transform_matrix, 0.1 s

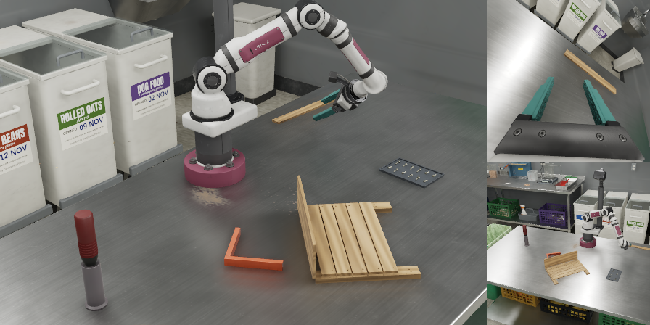R 76 388 88, -81 10 -57, -21 87 44, 60. Camera 1293 -1259 952, -61 65 -45, 74 67 -3
matrix: -0.542 -0.209 -0.814 0.076 -0.481 0.871 0.097 0.388 0.689 0.444 -0.573 0.088; gripper: 0.060

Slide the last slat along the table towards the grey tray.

matrix: -0.529 -0.114 -0.841 0.031 -0.346 0.934 0.092 0.423 0.775 0.340 -0.534 0.089
